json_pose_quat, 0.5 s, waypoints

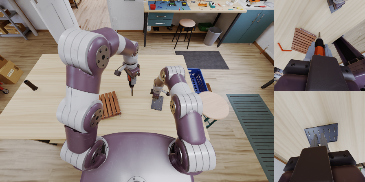R 511 -141 832, 0 0 -100, 97 -23 0, 12. L 448 43 1150, -1 0 -100, -81 -59 1, 31. Base. Camera 15 1 1694, 55 1 -83, 2 -100 0
{"right": {"position": [0.511, -0.141, 0.832], "rotation": [0.002, -0.783, -0.622, 0.001], "gripper": 0.012}, "left": {"position": [0.448, 0.043, 1.150], "rotation": [0.001, 0.892, -0.452, -0.006], "gripper": 0.031}, "base": [0.000, 0.000, 0.000]}

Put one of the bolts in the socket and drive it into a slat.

{"right": {"position": [0.509, -0.141, 0.824], "rotation": [0.003, -0.780, -0.625, 0.001]}, "left": {"position": [0.448, 0.043, 1.151], "gripper": 0.000}}
